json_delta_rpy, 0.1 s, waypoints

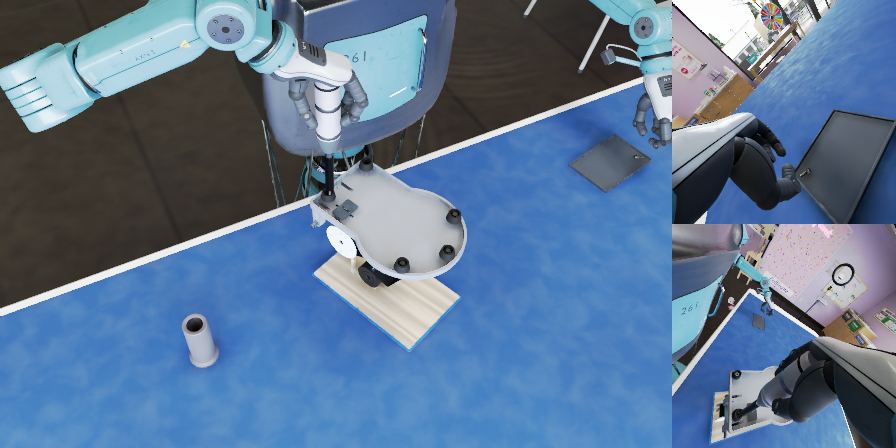R 337 -186 360, -2 6 -100, 35 94 5, 27, tips 7 28 123, 24 69 125, 6 71 125. L 372 507 52, 8 -2 -100, -99 15 -8, 6, tips 18 -32 107, 18 -62 108, 6 -43 74. Base. Camera 963 -477 980, -56 28 -78, 44 90 0

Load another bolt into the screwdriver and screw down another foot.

{"right": {"position": {"x": -0.1, "y": 0.1, "z": 1.1}, "rotation": {"roll": -0.2, "pitch": 0.1, "yaw": -0.4}, "grip": 0.12, "thumb": {"thumb_x": 3.7, "thumb_y": 16.4, "thumb_z": -4.5}, "index": {"index_x": -1.6, "index_y": -6.5, "index_z": -1.1}, "middle": {"middle_x": 0.3, "middle_y": -10.1, "middle_z": -3.6}}, "left": {"position": {"x": -0.3, "y": -0.4, "z": 0.3}, "rotation": {"roll": -0.2, "pitch": 0.3, "yaw": -0.1}, "thumb": {"thumb_x": 0.1, "thumb_y": 0.2, "thumb_z": 0.0}, "index": {"index_x": 0.0, "index_y": 0.0, "index_z": -0.1}, "middle": {"middle_x": -0.1, "middle_y": 0.0, "middle_z": 0.2}}, "base": {"forward": 0.6, "left": 0.0, "turn_left": 0.0}}
